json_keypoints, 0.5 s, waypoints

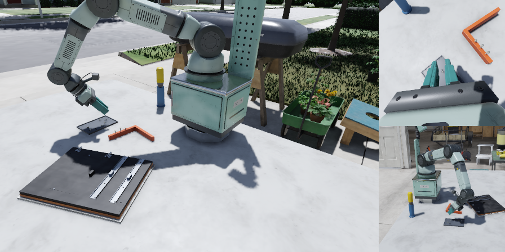R 251 -374 76, -55 28 -79, 50 86 -4, 19. Camera 778 489 527, -70 -53 -48, -61 79 3
{"arm": {"points": [317.2, -407.7, 170.7, 241.5, -390.8, 77.1, 261.1, -357.0, 75.4]}}

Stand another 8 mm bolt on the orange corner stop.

{"arm": {"points": [330.7, -419.2, 128.4, 244.6, -403.8, 43.9, 259.8, -367.7, 44.0]}}
